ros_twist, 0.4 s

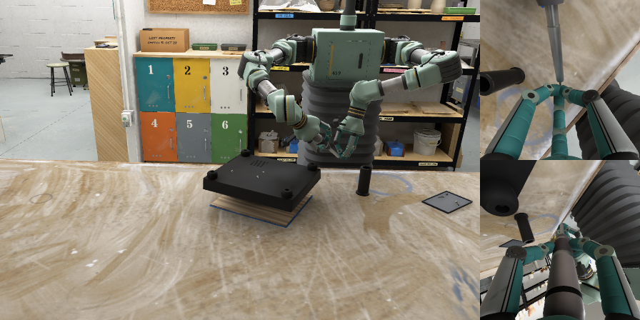R 490 -144 184, -50 61 -61, -74 6 67, 22, tips 0 -17 145, 22 12 147, -14 6 145. L 403 -48 100, 18 -23 -96, -43 -89 13, 0, tips 0 3 145, 5 -2 145, -5 -5 147. Base. Camera 1805 -383 641, -93 -3 -38, -4 100 1

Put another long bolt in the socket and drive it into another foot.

right_twist: {linear: {x: 0.018, y: -0.021, z: 0.025}, angular: {x: 0.00, y: 0.00, z: 0.00}}
right_gripper: {position: 0.022}
right_thumb: {thumb_x: 0.000, thumb_y: 0.000, thumb_z: 0.000}
right_index: {index_x: 0.000, index_y: 0.000, index_z: 0.000}
right_middle: {middle_x: 0.000, middle_y: 0.000, middle_z: 0.000}
left_twist: {linear: {x: 0.000, y: 0.000, z: 0.000}, angular: {x: 0.00, y: 0.00, z: 0.00}}
left_gripper: {position: 0.049}
left_thumb: {thumb_x: 0.000, thumb_y: 0.000, thumb_z: 0.000}
left_index: {index_x: 0.000, index_y: 0.000, index_z: 0.000}
left_middle: {middle_x: 0.000, middle_y: 0.000, middle_z: 0.000}
cmd_vel: {linear: {x: 0.000, y: 0.000}, angular: {z: 0.000}}
